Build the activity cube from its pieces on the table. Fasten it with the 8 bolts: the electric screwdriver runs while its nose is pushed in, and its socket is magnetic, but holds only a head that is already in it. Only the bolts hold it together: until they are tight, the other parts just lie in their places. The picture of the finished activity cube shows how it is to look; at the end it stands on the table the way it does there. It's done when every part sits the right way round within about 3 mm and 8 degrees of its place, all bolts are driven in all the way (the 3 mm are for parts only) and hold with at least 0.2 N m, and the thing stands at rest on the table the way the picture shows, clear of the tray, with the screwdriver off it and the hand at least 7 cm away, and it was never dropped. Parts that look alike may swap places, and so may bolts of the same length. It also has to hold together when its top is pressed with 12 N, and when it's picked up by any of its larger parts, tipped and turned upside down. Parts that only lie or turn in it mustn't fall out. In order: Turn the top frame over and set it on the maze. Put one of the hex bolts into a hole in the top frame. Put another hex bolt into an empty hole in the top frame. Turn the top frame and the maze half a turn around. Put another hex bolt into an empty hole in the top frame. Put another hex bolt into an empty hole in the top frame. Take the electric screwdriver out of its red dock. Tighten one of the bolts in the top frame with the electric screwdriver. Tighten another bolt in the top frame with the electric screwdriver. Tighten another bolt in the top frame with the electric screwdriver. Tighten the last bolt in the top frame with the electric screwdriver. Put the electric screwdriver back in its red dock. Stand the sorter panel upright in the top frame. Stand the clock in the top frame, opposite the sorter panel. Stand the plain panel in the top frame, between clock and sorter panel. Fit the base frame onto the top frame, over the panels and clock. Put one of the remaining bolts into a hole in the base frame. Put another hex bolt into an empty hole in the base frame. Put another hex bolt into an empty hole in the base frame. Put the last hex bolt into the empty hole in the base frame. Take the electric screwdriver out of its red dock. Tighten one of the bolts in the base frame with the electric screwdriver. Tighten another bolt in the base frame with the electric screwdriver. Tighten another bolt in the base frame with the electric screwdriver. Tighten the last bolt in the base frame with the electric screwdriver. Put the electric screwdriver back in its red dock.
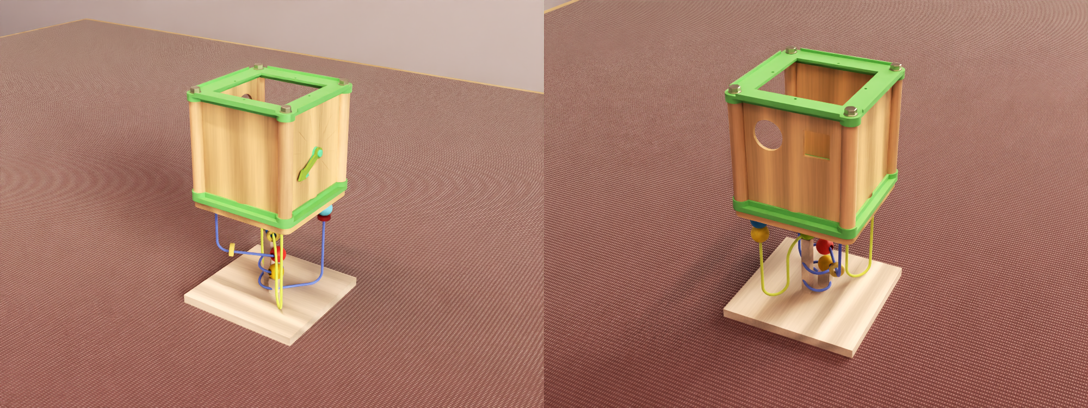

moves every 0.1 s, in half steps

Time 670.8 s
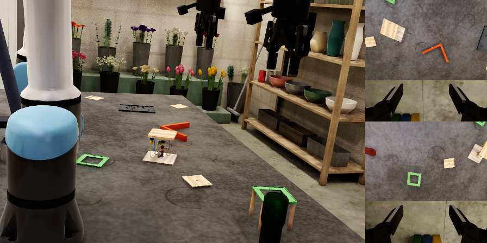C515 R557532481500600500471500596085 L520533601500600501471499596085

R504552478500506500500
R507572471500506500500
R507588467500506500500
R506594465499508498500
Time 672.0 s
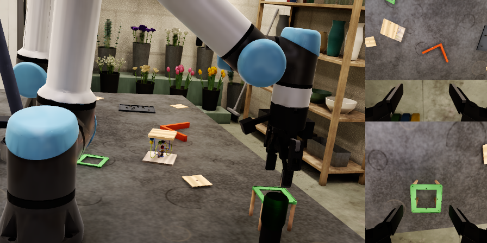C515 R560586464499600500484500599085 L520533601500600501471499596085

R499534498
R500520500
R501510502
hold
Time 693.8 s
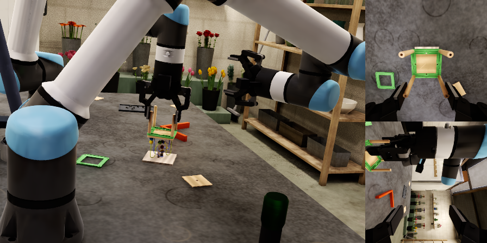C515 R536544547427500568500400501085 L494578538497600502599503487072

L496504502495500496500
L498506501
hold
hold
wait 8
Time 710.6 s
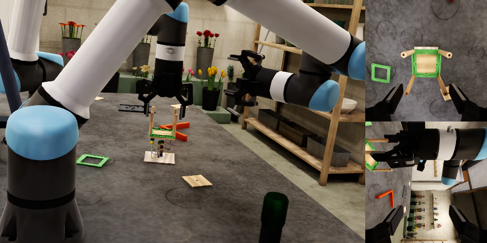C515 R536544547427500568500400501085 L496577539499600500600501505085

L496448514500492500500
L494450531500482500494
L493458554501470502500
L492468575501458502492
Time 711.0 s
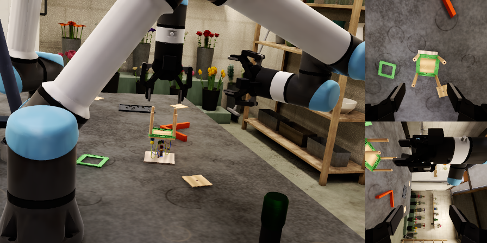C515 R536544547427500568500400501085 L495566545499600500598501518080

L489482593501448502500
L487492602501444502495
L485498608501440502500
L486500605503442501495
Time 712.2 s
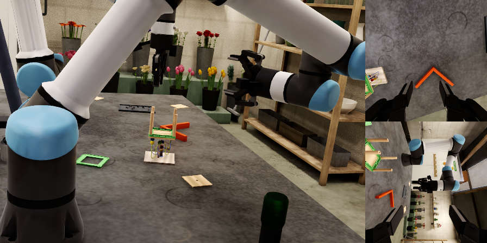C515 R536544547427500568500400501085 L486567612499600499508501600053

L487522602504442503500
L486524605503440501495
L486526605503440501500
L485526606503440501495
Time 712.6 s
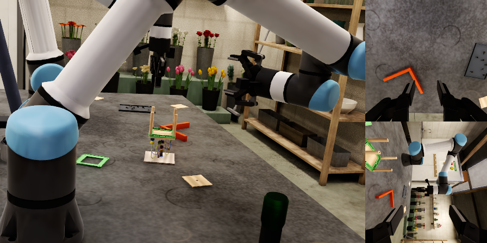C515 R536544547427500568500400501085 L483572635499600499464500593044

L487526602503440501500
L487530598503440501496
L485532599503442501500
L484532602503442501495
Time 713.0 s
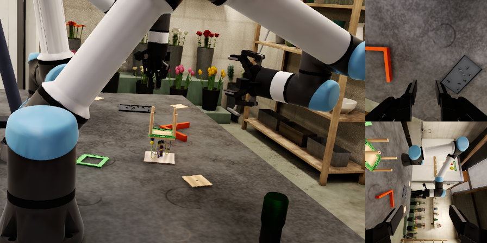C515 R536544547427500568500400501085 L480577654499600499430500572037

L484536602503440501500
L484540604503440501496
L485544599503442501500
L487548598503444501497
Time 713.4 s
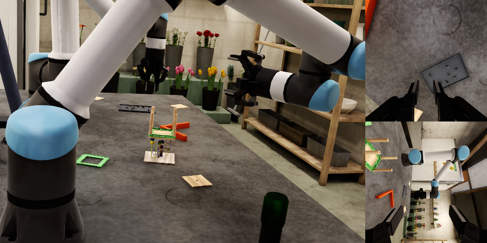C515 R536544547427500568500400501085 L477586678499600499405499530029

L490550583502452499500
L493552563502462499500
L496550539504476500500
L496548518503488501500
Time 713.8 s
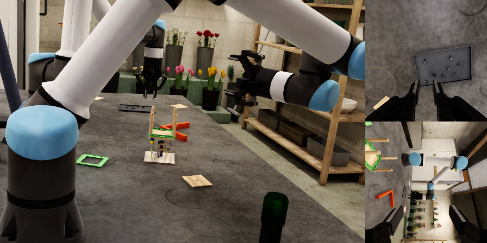C515 R536544547427500568500400501085 L475597692499600499400499501026

L498538505
L500528500
L500514500
L500506500
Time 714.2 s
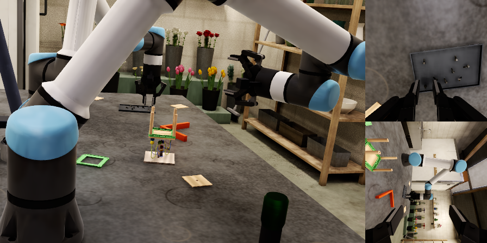C515 R536544547427500568500400501085 L474603692499600499400499499026

hold
hold
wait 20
L501500502500500500496
L502502504
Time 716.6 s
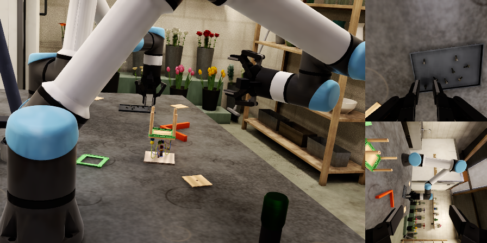C515 R536544547427500568500400501085 L475603693499600500400499500021

L502504504500500500493
L503506505
L503508505502500499497
L502510504
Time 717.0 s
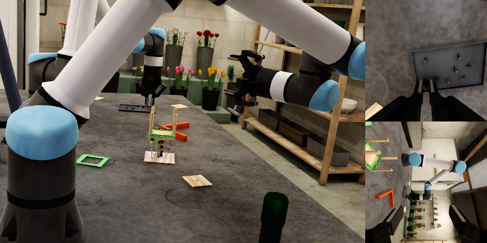C515 R536544547427500568500400501085 L475605694499600500400499500012

L501510502500500500500
L501508502
L501504502
L500500500
hold
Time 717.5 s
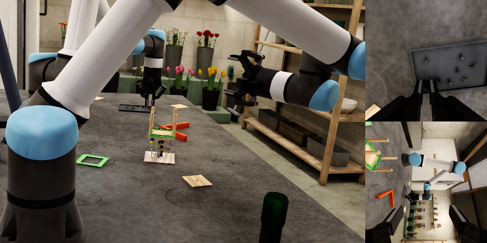C515 R536544547427500568500400501085 L475606694499600500400499499012

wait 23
L499500498
hold
hold
hold
hold
hold
L500500500500500500489
hold
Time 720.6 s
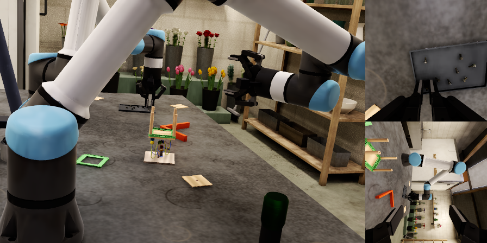C515 R536544547427500568500400501085 L475606694499600500400499500006

hold
hold
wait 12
R500500496498500496500 L500498500
R499500485493500490500 L500492500
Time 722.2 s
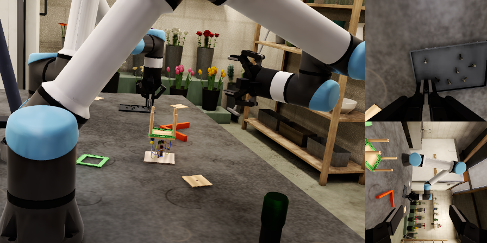C515 R536545547427501568500400501085 L475606694499600500400499500005

R494498467483500482500 L503482496
R490498448473500471500 L503470489499504503500
R488498431463500461500 L507460476501508506500
R486502423456500453500 L512460455499514510500
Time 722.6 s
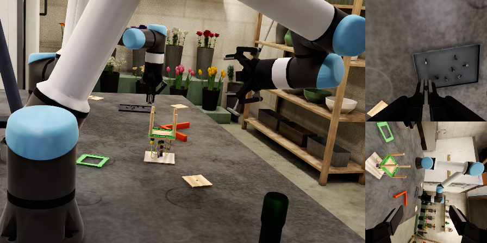C515 R534545537429527565481404519085 L476600691497600500400497502005

R483502418454500448500 L519462435497520515500
R483506414453502446500 L524468419497526520500
R484508411452502444500 L527472406495528521500
R486510410451500447500 L528474405494528522500
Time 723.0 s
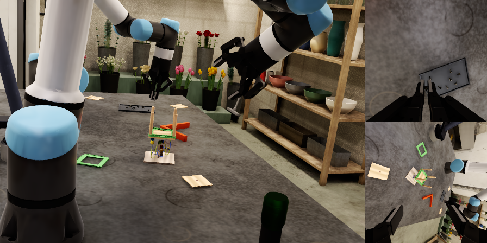C515 R531546518447570549449428548085 L480593674484599500403485520005

R486512410451500447500 L530472404492530523500
R486514412451500447500 L531474401489530522500
R488514418455500450500 L531476401489528522500
R489514424456498453500 L534476400487528523500
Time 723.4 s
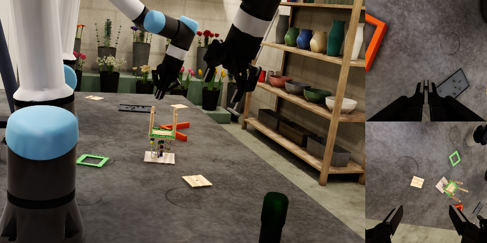C515 R528549500478595520431470565085 L487587653469595500414471542005

R491512437463500461500 L534476400485528522500
R492510456473500471500 L533480401485526522500
R496506475483500482500 L533484401485526522500
R499502489 L530488400482526521500
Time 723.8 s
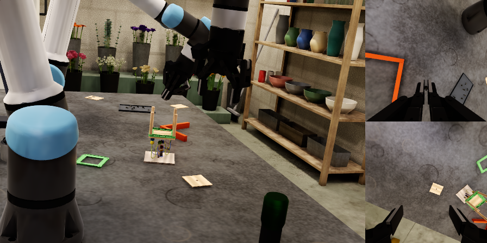C515 R526551490499600501427499569085 L494582631453589500430464562005

L530488400480524522500
L533486398480524522500
L534486400480524522500
L534486400478522523500
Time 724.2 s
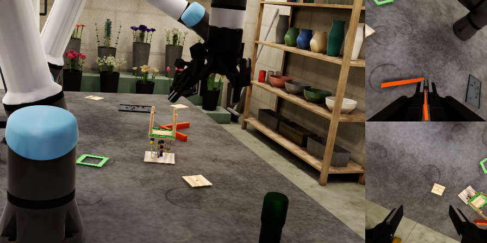C515 R526551489500600500427500569085 L499579612442581499447463576005

L533486398478522523500
L531488397476522522500
L530492400476520522500
L533496398474518523500
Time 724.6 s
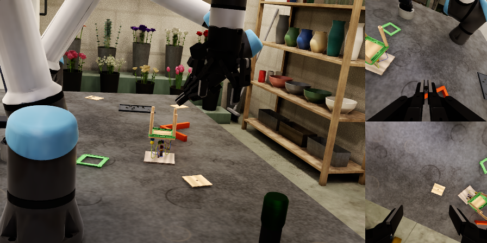C515 R526551489500600500427500569085 L507575588428570499469470590005

L535498397474518523500
L533498398474518523500
L533498398474516523500
L533500401474514523500
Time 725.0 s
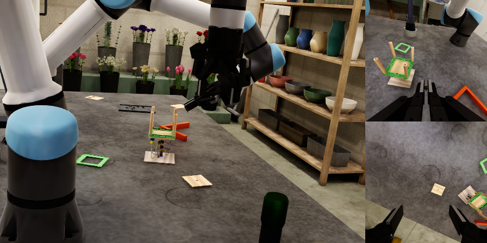C515 R526551489500600500427500569085 L513574568419559498485482597005

L526504409476512522500
L511512424478510519500
L495520444483506514500
L477528467490504510500
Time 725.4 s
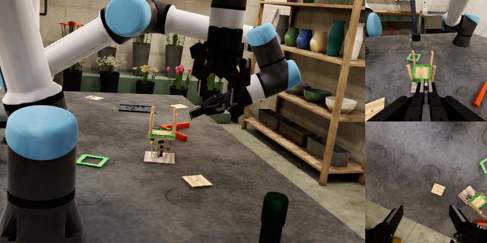C515 R526551489500600500427500569085 L516575549411546498496498600005

L466530484
L462532493
L468528499
L478520501
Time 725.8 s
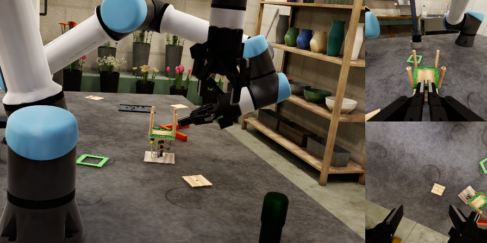C515 R526551489500600500427500569085 L508582547410543498497499600005

L488508499
L495504498499500498500
hold
hold
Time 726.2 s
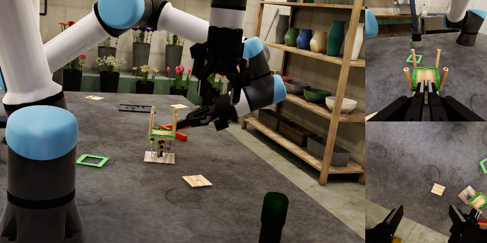C515 R526551489500600500427500569085 L507583547410544497497500600005

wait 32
L498500501
L496500500500498500500
L495502498
L493504499497498499500
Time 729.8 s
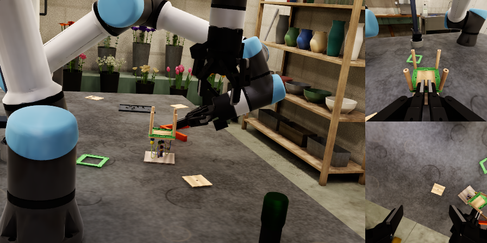C515 R526551489500600500427500569085 L506583547410544496496500600005

L491506500
L493506499
L495506498
L497504499
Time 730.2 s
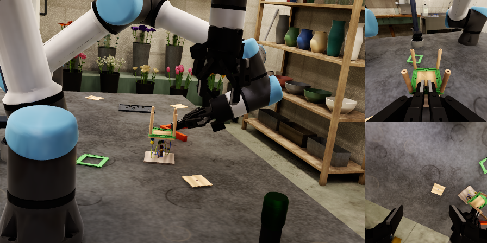C515 R526551489500600500427500569085 L504585546410544495495501600005

L498502501
hold
L500500500
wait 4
L500502500
hold
hold
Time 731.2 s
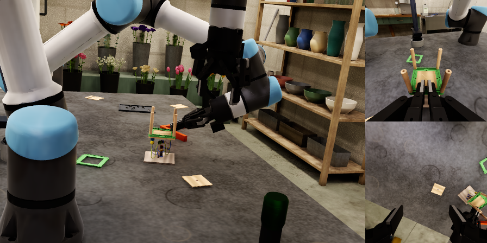C515 R526551489500600500427500569085 L504585547410544495495501600005

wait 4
L497502499
hold
hold
L497502499
hold
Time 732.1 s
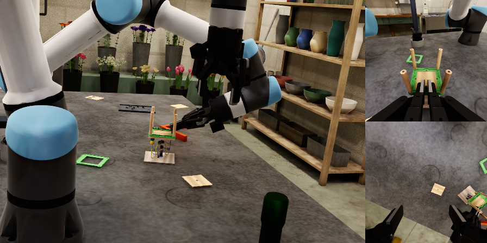C515 R526551489500600500427500569085 L504585546410544495495501600005

hold
hold
L498502501
hold
L500500500
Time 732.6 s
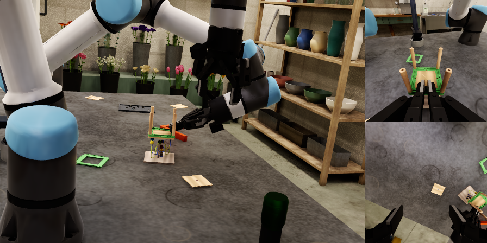C515 R526551489500600500427500569085 L503586546410544495495501600005

L502500499
L502502499
hold
hold
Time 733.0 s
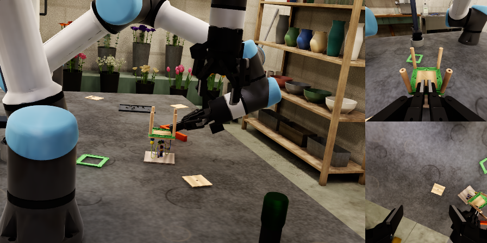C515 R526551489500600500427500569085 L504586546410544495495501600005

L501500502
hold
L500500500
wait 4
L500502500
hold
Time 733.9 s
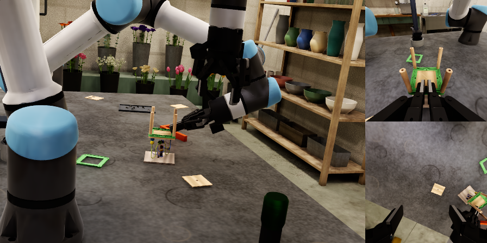C515 R526551489500600500427500569085 L504586546410544495495501600005

hold
hold
L500502500
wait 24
L500502500500500500514
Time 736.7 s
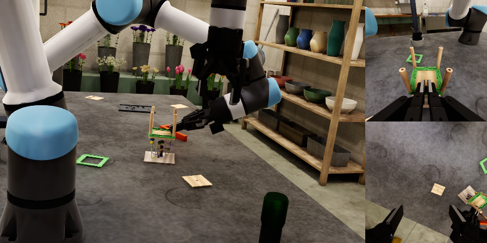C515 R526551489500600500427500569085 L504586546410544495495501600007

L500502500500500500506
hold
hold
hold
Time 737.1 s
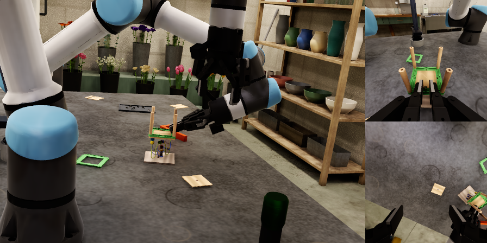C515 R526551489500600500427500569085 L504586546410544495495501600012

hold
hold
hold
hold
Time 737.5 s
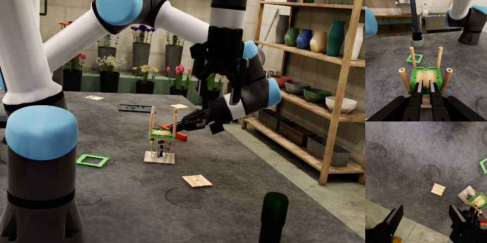C515 R526551489500600500427500569085 L504586546410544495495501600012

hold
hold
hold
hold
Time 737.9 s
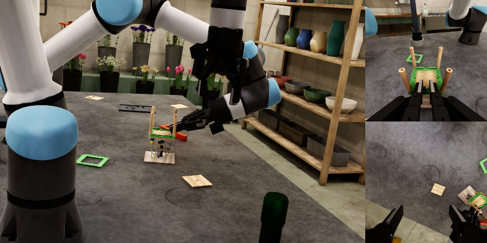C515 R526551489500600500427500569085 L504586546410544495495501600012

hold
hold
hold
hold
hold
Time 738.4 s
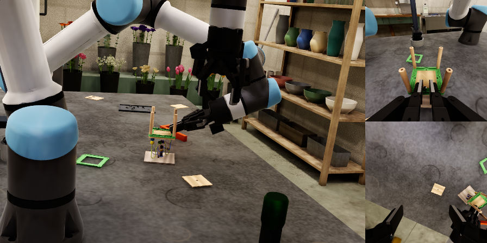C515 R526551489500600500427500569085 L504586546410544495495501600012

hold
hold
hold
hold
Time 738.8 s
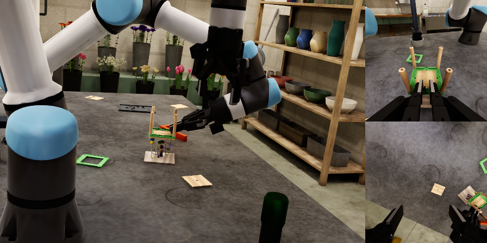C515 R526551489500600500427500569085 L504586546410544495495501600012

hold
hold
hold
hold
